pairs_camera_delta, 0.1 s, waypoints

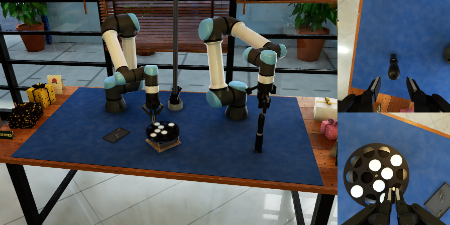R -89 27 1901, 3 96 29, -99 6 -11, 6. L 482 -26 1699, 3 87 50, -7 -50 86, 55. Camera 1867, -4 -87 -49

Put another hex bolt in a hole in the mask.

R: position x=+18 y=+3 z=-6 rotation rx=-5.4 ry=+1.3 rz=-0.8 grip=-6 | L: position x=-1 y=-1 z=-1 rotation rx=+0.3 ry=+0.1 rz=-0.1
